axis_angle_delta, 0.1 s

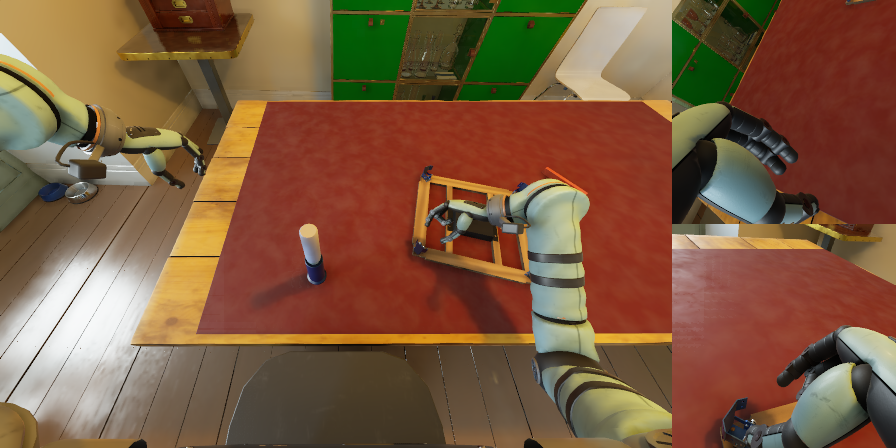R 445 -239 85, -25 44 -86, 87 49 0, 24, tips 13 14 104, 13 65 105, 5 36 62. L 471 273 239, 0 -1 -100, -82 57 0, 28, tips 13 -19 105, 18 -60 105, 3 -60 105. Base. Head 0 46. Camera 169 0 539, 55 0 -84, 0 -100 0

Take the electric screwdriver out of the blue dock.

right position: 0.0 0.0 0.0; gripper: 2.4; thumb: 0.0 0.0 0.0; index: 0.0 0.0 0.0; middle: 0.0 0.0 0.0
left position: -0.6 -1.3 0.9; rotation: -0.83 0.56 0.07 7.3; gripper: 6.0; thumb: 0.0 1.9 0.0; index: 0.0 -1.8 0.0; middle: 0.0 -1.7 0.0
base: 0.0 0.0 0.0
head: -0.1 0.0
